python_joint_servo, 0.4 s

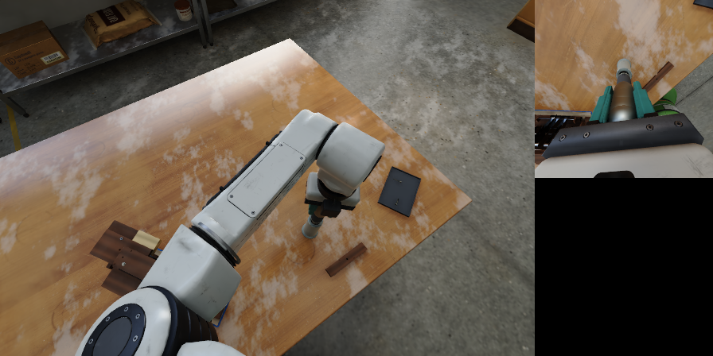R joints -69 64 104 111 -60 -87 151, 690 35 180, 1 0 -100, -29 -96 0, 34. Torso joints 570. Base. Head -8 62. Camera 506 186 712, 47 -7 -88, -14 -99 0
arm.servo_j([-1.197, 1.120, 1.820, 1.933, -1.054, -1.515, 2.635])
arm.gripper.move(0.034)
torso.move(0.570)
base.move(0.000, 0.000, 0.000)
head.move(-0.141, 1.081)

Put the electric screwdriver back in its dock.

arm.servo_j([-1.198, 1.109, 1.835, 1.915, -1.040, -1.497, 2.644])
arm.gripper.move(0.000)
